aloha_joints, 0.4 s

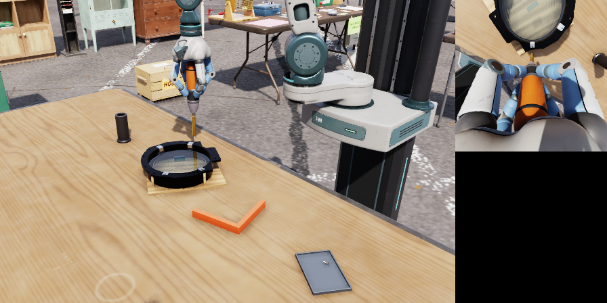R joints 19 28 3 118 0 58 56, 436 -281 972, 0 0 -100, -22 -98 0, 27, tips 0 -23 156, 25 0 156, 0 23 157, -22 0 157. Torso joints 581. Base. Camera 1129 654 1354, -59 -67 -45, -75 66 0
[0.324, 0.490, 0.060, 2.059, -0.005, 1.020, 0.981, 0.17, 0.000, -0.023, 0.156, 0.025, 0.000, 0.156, 0.000, 0.023, 0.157, -0.022, 0.000, 0.157, 0.581, 0.000, 0.000, 0.000]

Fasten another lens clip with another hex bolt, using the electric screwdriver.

[0.316, 0.485, 0.064, 2.047, -0.004, 1.027, 0.994, 0.08, -0.001, 0.004, 0.141, -0.012, -0.005, 0.131, -0.005, -0.017, 0.128, 0.022, -0.004, 0.123, 0.581, 0.000, 0.000, 0.000]
